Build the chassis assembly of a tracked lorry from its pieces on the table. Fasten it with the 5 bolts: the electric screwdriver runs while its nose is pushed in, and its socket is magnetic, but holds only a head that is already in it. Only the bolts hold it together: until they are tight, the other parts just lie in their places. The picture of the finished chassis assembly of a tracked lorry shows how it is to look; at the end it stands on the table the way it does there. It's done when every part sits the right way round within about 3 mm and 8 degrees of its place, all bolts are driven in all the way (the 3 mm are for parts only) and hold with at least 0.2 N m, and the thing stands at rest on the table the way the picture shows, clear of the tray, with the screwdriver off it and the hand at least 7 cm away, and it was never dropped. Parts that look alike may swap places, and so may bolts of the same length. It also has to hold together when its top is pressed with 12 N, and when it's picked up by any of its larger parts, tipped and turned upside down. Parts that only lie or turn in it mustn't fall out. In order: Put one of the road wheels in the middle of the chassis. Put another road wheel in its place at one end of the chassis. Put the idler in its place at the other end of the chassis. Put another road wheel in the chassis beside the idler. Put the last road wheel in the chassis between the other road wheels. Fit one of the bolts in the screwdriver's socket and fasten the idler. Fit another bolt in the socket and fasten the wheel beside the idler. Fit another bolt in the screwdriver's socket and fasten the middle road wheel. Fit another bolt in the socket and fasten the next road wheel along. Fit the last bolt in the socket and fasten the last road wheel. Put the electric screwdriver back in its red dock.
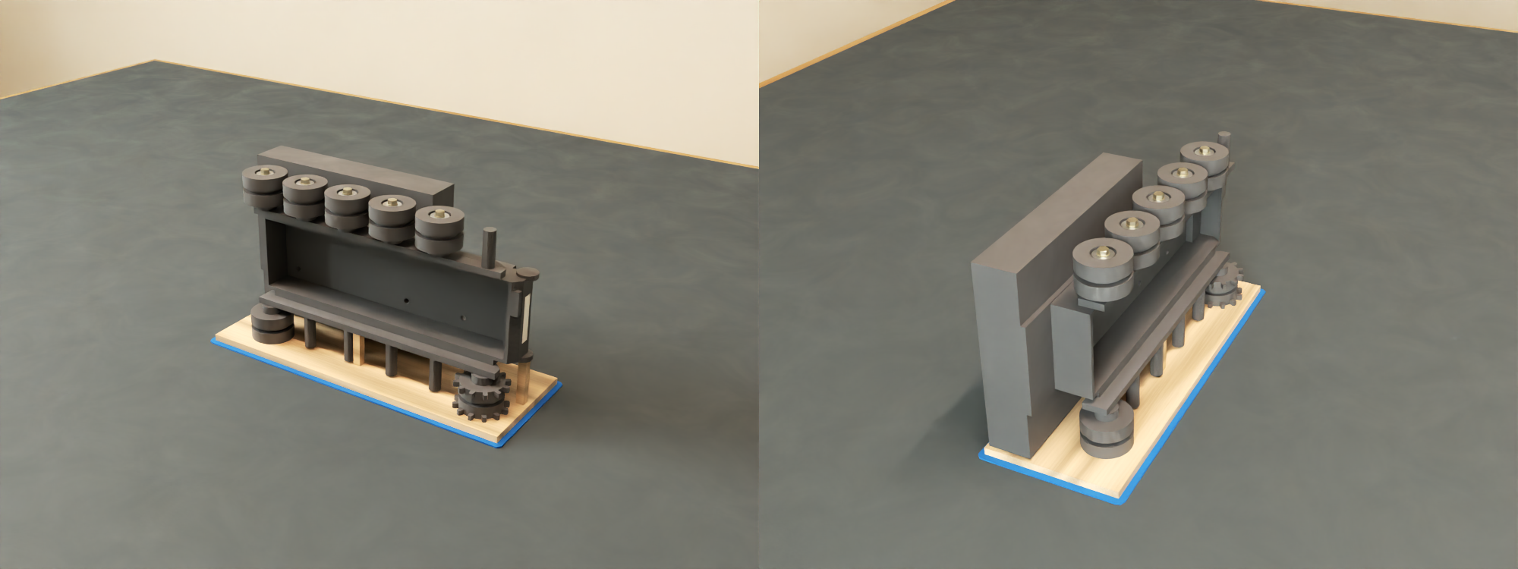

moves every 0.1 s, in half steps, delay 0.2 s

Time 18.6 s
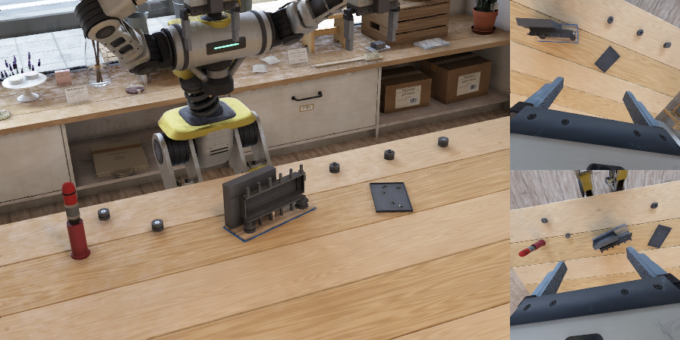C529 R472641656500600500591500541089e405617647 L567643655500600501588500548086e572618722

R456590472500540500500 L528580564500476500500e554532578
R458596473500540500500 L526582562500476500500
R458596473500540500500 L526582562500478500500
R458596473500540500500 L527584561502478501500
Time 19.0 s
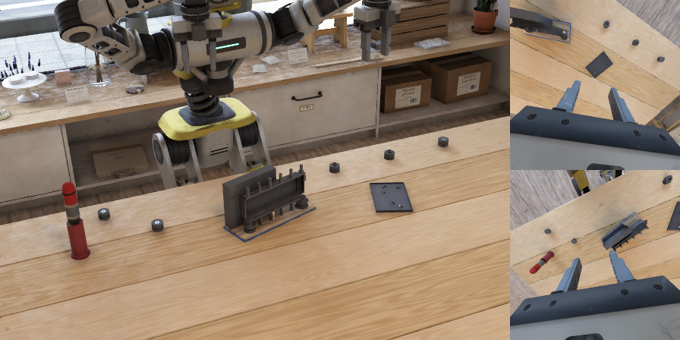C529 R464656650500600500599500517052e394621648 L572657667500600501580500560052e581623735

R459598471500542500500e452550504 L526586560502476501500
R461598472500542500500 L524588559500476500500
R463596473500540500500 L526590560500476500500
R463596473500540500500 L527588558500478500500
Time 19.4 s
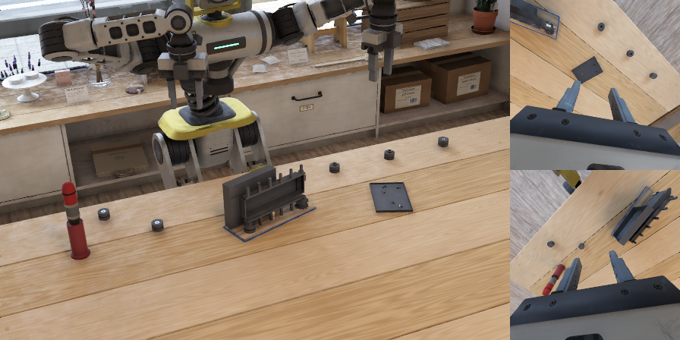C529 R454681644500600500598500482052e381635648 L579677682500600501567499575052e591636753

R461598475500540500500 L527588558500478500500
R462598478498540499500 L524588559500476500500
R463598476498542499500 L525588557500476500500
R463598476500542500500 L526588555500476500500
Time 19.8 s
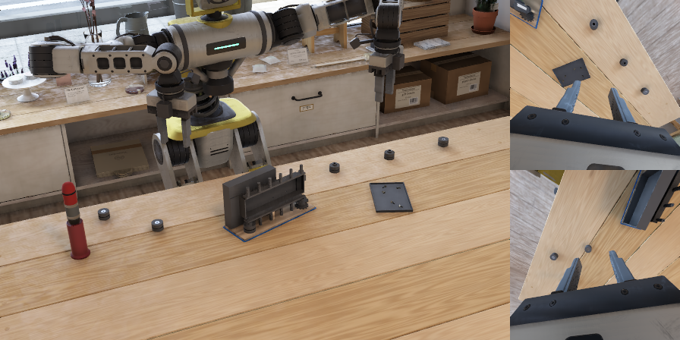C529 R446702638500600501589500454052e373647650 L584697694500600500553500585052e593648767

R463600476500540500500 L523588556500476500500
R467602478499540502500e490526505 L522590555500478500500
R468600479499540502500 L521590552500478500500
R478590483500534500500 L520592549500478500500
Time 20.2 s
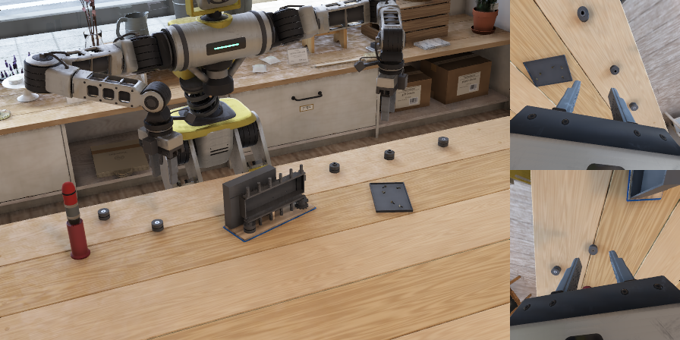C529 R438723633500600500570500429052e370655652 L589716706500600500537500593052e591658780

R484574487498526499500 L520594546500476500500
R492548495498514499500 L518584535500480500500
R497524498500506500500 L511570524500486500500
R500510500 L506544513
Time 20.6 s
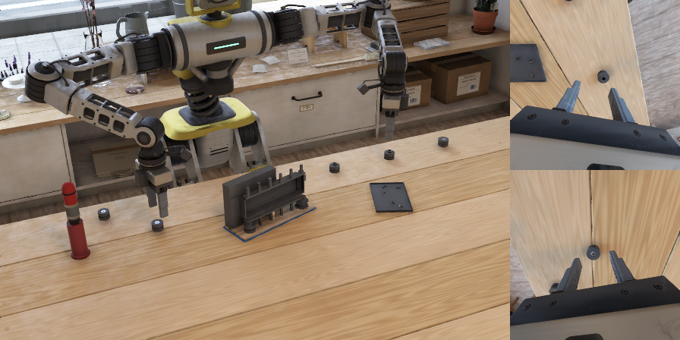C529 R433741630500600500552500415052e370658651 L594736717499600500520500598052e589662786

L502522504500498500500
R500500500
hold
hold
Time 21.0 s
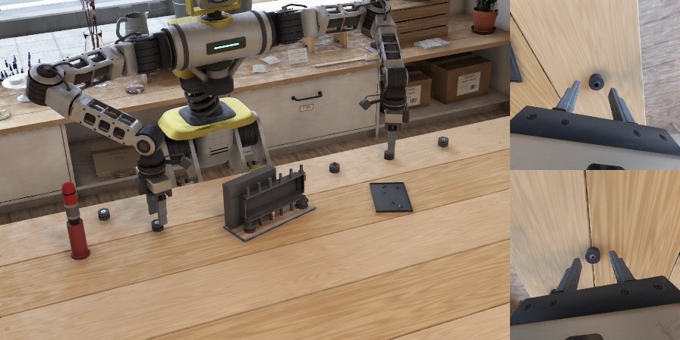C529 R433743630500600500551500414052e371659651 L595744719499600500516500599052e589663786

hold
L500500500
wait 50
R497504501
R496510502
R495522504
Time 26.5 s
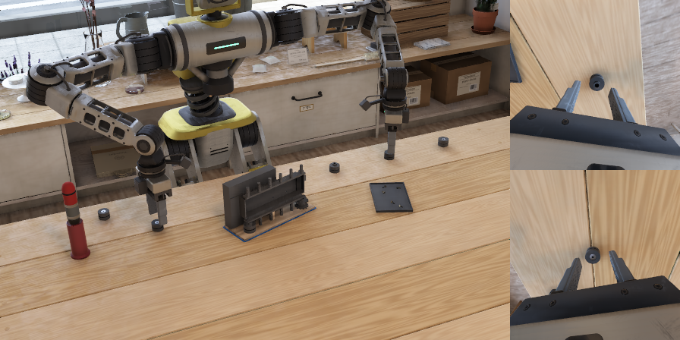C529 R433744630500600500551500414052e371659651 L595744719499600500516500599052e589663786

R495530504e500518500
R496528502 Le500500500
R499520502e500514500
R502512501 Le501492498
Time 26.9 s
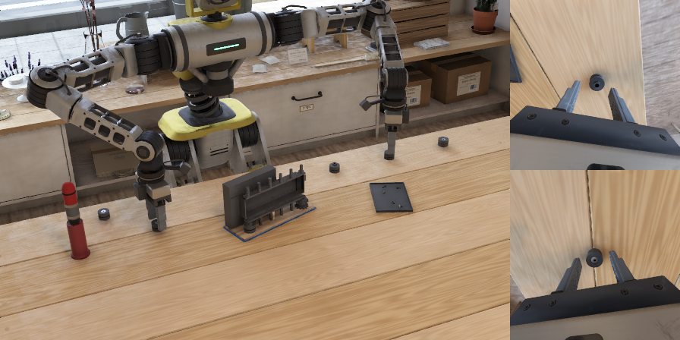C529 R432749631500600500551500414052e371661651 L595744719499600500516500599052e589664786

Re498510503
Le502490497
R499502502500500500460e496506502
R501498498498500499460 Le501494498
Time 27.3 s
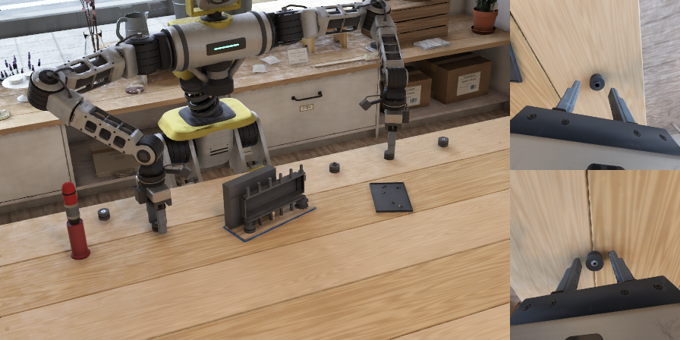C529 R432751631500600500551500414052e371662650 L595745719499600500516500599052e589663786

R500500500500500500460e498506503
R500500500500500500490
R498502499500500500490
R501498498500500500490
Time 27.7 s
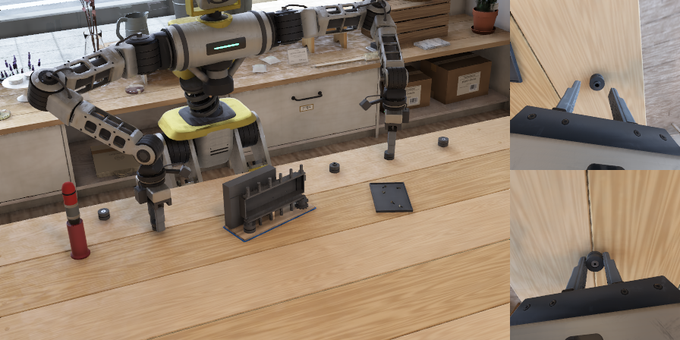C529 R432751631500600500551500414029e371663651 L595744719499600501516500599052e589663786

hold
R500500500
hold
hold
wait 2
